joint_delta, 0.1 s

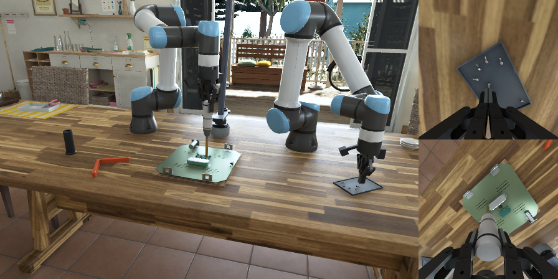R joints 39 13 87 100 91 82, 431 48 1032, 2 -1 -100, -68 -73 -1, 35. L joints -49 5 135 140 90 48, 414 628 806, 0 1 -100, -99 -13 0, 0. Camera 1522 347 1338, -90 -24 -37, -26 96 1

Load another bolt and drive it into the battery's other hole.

R500499500500500500488 L494499490489500504515
